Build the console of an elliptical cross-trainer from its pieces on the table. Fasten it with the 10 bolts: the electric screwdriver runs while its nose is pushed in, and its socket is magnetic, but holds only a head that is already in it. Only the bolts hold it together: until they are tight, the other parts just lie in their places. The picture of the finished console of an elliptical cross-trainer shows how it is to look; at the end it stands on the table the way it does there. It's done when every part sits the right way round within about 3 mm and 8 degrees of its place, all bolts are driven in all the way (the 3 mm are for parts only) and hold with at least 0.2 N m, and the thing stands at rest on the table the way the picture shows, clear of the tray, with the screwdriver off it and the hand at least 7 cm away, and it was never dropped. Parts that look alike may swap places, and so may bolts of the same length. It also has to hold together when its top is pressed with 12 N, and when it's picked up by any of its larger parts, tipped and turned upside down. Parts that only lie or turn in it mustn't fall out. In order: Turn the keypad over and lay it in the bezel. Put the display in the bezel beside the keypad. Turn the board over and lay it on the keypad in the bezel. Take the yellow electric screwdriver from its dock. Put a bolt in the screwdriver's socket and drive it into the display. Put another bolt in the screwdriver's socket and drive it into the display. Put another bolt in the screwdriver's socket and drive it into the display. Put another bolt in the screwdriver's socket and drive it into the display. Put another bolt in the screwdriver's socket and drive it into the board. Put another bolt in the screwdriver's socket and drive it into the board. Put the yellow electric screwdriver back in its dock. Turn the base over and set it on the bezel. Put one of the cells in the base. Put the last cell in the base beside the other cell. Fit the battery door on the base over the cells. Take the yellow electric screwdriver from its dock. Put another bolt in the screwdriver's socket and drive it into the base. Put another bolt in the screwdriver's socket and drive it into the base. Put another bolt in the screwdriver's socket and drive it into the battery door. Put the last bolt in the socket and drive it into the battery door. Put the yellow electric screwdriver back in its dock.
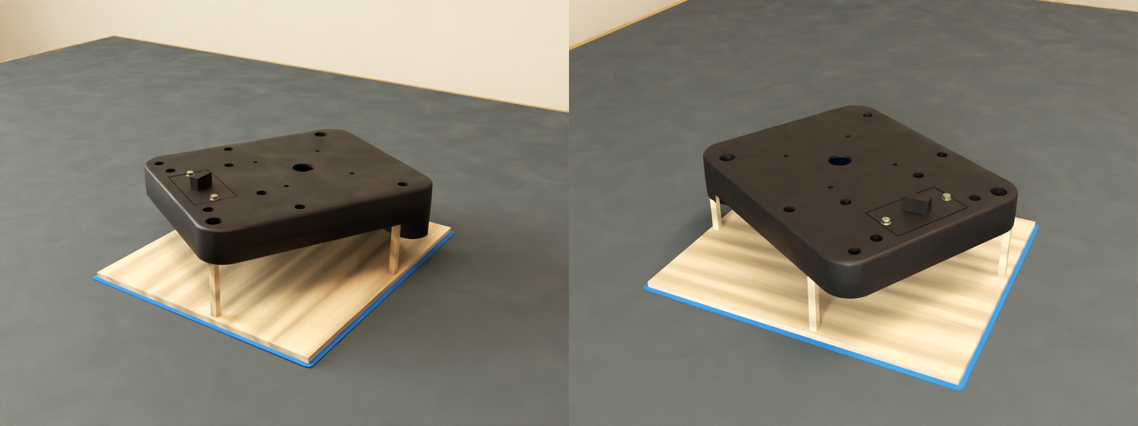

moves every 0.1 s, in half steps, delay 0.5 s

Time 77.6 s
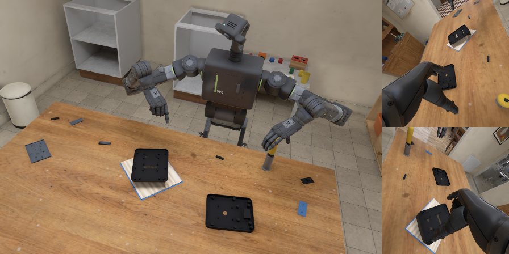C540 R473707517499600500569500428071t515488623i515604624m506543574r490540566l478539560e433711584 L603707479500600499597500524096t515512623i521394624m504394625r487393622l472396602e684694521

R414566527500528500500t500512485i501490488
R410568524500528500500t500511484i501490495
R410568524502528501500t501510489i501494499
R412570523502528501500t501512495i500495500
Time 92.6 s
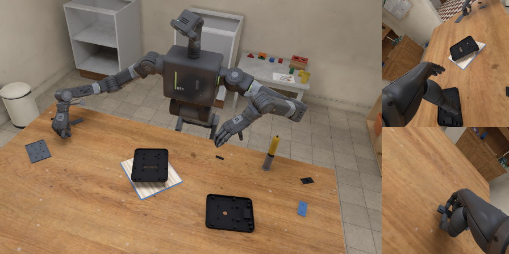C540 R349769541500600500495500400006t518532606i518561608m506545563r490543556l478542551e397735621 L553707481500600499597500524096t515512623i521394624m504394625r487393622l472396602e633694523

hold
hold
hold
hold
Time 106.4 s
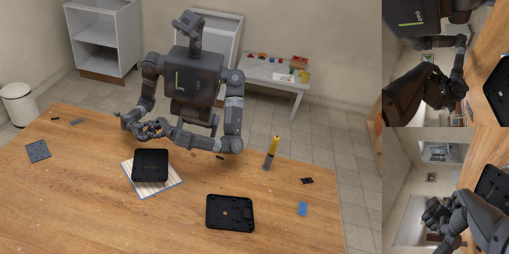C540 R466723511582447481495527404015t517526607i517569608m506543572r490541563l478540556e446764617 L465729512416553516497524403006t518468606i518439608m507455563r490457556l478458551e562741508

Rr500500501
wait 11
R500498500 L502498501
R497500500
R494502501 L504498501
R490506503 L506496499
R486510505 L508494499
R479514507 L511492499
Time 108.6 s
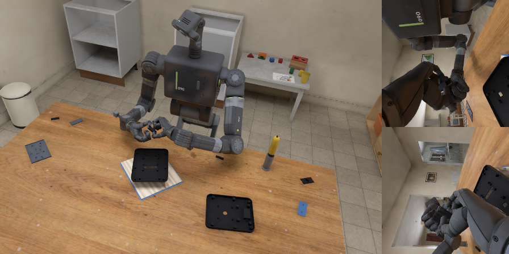C540 R464724511582447481495527404015t517526607i517569608m506543574r490540566l479539560e446764618 L466729512416553516497524403006t518468606i518439608m507455563r490457556l478458551e563741508

R457518510494496511500 L504504498499500492500
R462504506490492523500 L500508497499500489500
R470490502487490530500 L498510496497500488500
R476482499485488536500 L498514496495502484500
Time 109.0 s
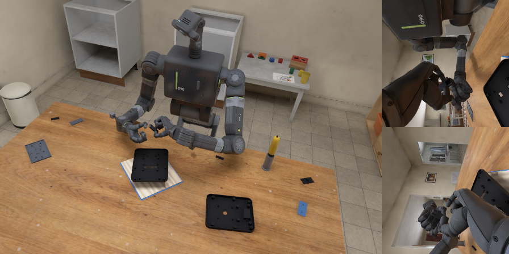C540 R457729513582447481495527404015t517526607i517569608m506543574r490540566l479539560e444763619 L469727512416553515497524403006t518468606i518439608m507455563r490457556l478458551e565740508

R478480498483486535500 L500516497496502482500
R480478500483486535500 L500516497496502479500
R482476501483486535500 L498516496496500479500
R483476502485488536500 L498516496495500481500
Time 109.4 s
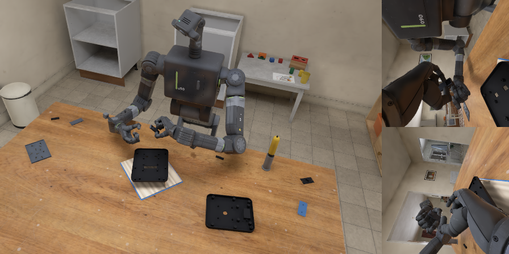C540 R450731515589457487496521402015t517526607i517569608m506543574r490540566l479539560e437762616 L469728511420558514499522402006t518468606i518439608m507455563r490457556l478458551e565738506

R483476502485488536500 L498516496495500481500
R486478502485488536500 L500516497496502479500
R486478502485486536500 L498516496496502479500
R486478502483486535500 L500518497496500479500
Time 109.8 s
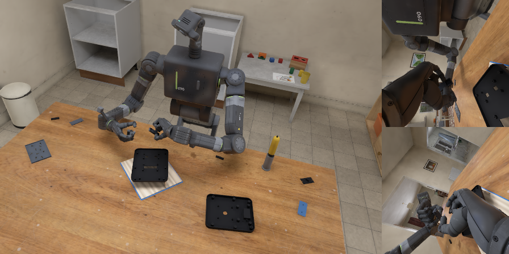C540 R446728515598478499502509400015t517526607i517569608m506543574r490540566l479539560e425759610 L469732510429569514500520402006t518468606i518439608m507455563r490457556l478458551e563735503

R485478503483486535500 L498518496495500481500
R486478502483486535500 L500518497495500481500
R485476503485488536500 L500516497495502481500
R486476502485488536500 L500516497496502479500e483478487
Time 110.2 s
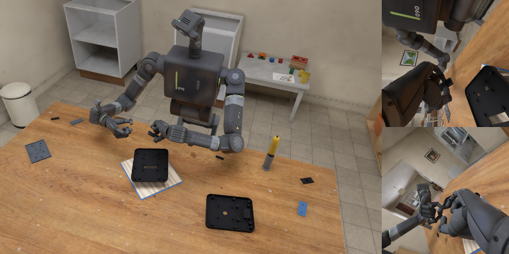C540 R442725516600503509509500400015t517526607i517569608m506543574r490540566l479539560e415754604 L468736509439578512502517401006t518468606i518439608m507455563r490457556l478458551e560731501

R488476503485488536500 L500516497496502479500e486468482
R488476503482486537500 L500516497496500479500e487462480
R486476505483486535500 L497516498495500481500
R488478503485486536500 L497516500495500481500
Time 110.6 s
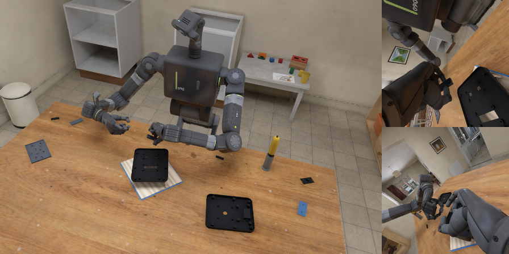C540 R439722516595527516519492402015t517526607i517569608m506543574r490540566l479539560e406748598 L468740508450586509504513401006t518468606i518439608m507455563r490457556l478458551e556728499

R488480503485488536500 L497516500495502481500
R489478504482486537500 L497516498496500479500
R489478504483486535500 L497518498496502479500
R490478503483486535500 L497516498495500481500
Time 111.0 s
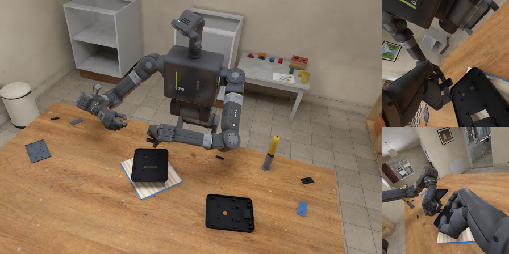C540 R435719517584551520530487405015t517526607i517569608m506543574r490540566l479539560e399741593 L468744508462592507505510401006t518468606i518439608m507455563r490457556l478458551e554722496

R490478503485488536500 L498516499495502481500e474474495
R489478504485488536500 L500518497495500481500e475468493
R491478505485488536500 L500518497495500481500
R491480505483486535500 L498516499496500482500
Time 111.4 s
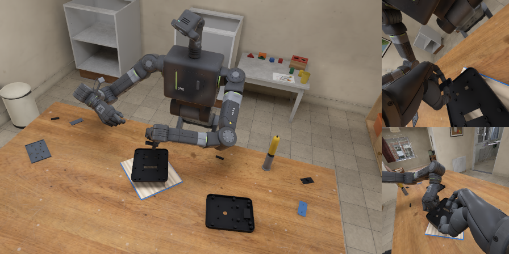C540 R432716517567571520541486410015t517526607i517569608m506543574r490540566l479539560e394734589 L467748507476597505505506400006t518468606i518439608m507455563r490457556l478458551e548720496

R491480505483486535500e475460496 L498516499495502484500
R489480507483486535500e471452505 L498518499495502486500
R491480505483488535500 L500522500496500489500
R492482507484488533500 L500524500499500494500e488498506
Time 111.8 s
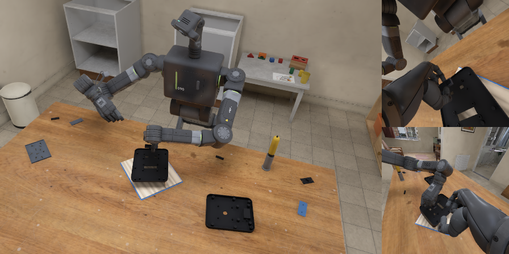C540 R428713518547587517552488415015t517526607i517569608m506543574r490540566l479539560e390727585 L467752506489599502505502400006t518468606i518439608m507455563r490457556l478458551e543715495

R494484505486488532500e484462505 L503528500500500497500
R494486505488490526500e481458515 L503524500
R496488505488492521500 L503520502
R498490506492494517500 L502512501
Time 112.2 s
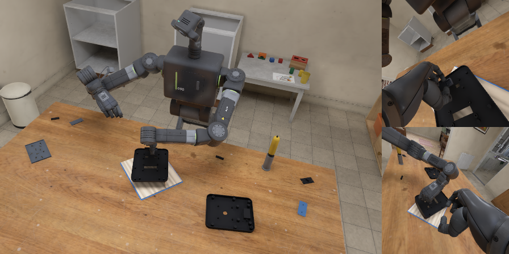C540 R425710518524597510562493422015t517526607i517569608m506543574r490540566l479539560e385719584 L467756506499600499504499400006t518468606i518439608m507455563r490457556l478458551e538714496

R499492504496496512500 L503510502
hold
R502496501499500502500
L502498501
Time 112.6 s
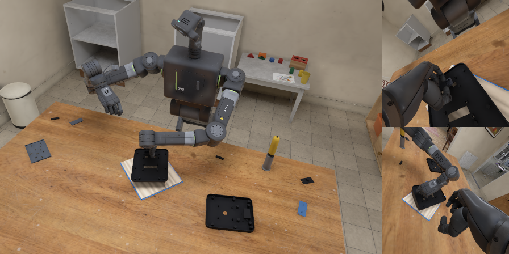C540 R423708519505600502568498426015t517526607i517569608m506543574r490540566l479539560e382712586 L467761505500600499504499400006t518468606i518439608m507455563r490457556l478458551e538715497

hold
hold
hold
hold
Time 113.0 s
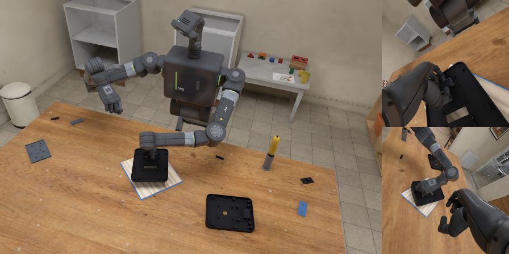C540 R422707519500600500569500428015t517526607i517569608m506543574r490540566l479539560e382711585 L467762506500600499504499400006t518468606i518439608m507455563r490457556l478458551e538716497

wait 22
L502500501
L503506502500502500500
L502514504
L504516505
L503512502
hold
hold
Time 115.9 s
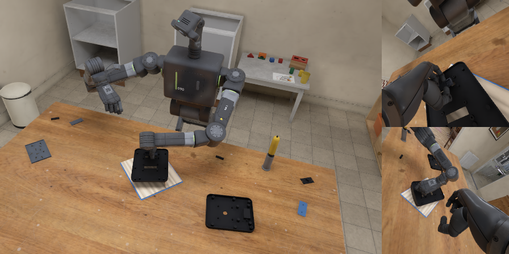C540 R422707519500600500569500428015t517526607i517569608m506543574r490540566l479539560e382711585 L467762506500600499504499400006t518468606i518439608m507455563r490457556l478458551e538716497

L502498501
hold
hold
hold
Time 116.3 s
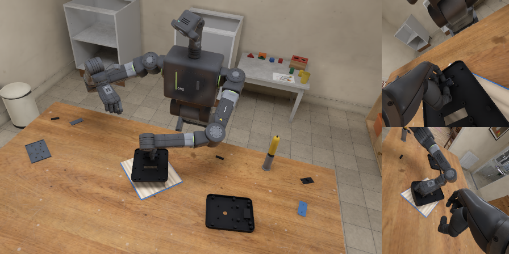C540 R422707519500600500569500428015t517526607i517569608m506543574r490540566l479539560e382711585 L467765506500600499503499400006t518468606i518439608m507455563r490457556l478458551e538717498

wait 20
L503500502
L503502502497502500500
L503506502
L502508501e496492499
L502508501
hold
L502498501i501506497
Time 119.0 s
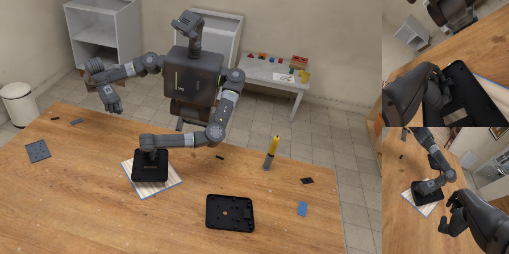C540 R422707519500600500569500428015t517526607i517569608m506543574r490540566l479539560e382711585 L467766506500600499503499400006t518468606i518439608m507455563r490457556l478458551e538718498

hold
hold
hold
hold
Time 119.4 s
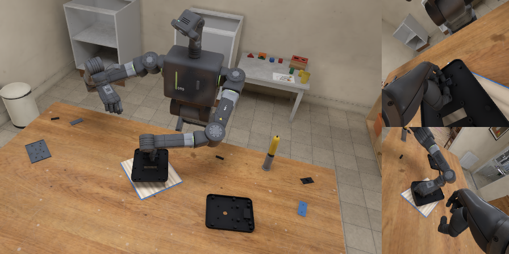C540 R422707519500600500569500428015t517526607i517569608m506543574r490540566l479539560e382711586 L467767506500600498502498400006t518468606i518439608m507455563r490457556l478458551e538717498

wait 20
Lt500498499i500503498
Lt500499500i500501500
Lt500501500i500499500
Lt500502500i500498500
Lt500503501i500498500
Lt500502500
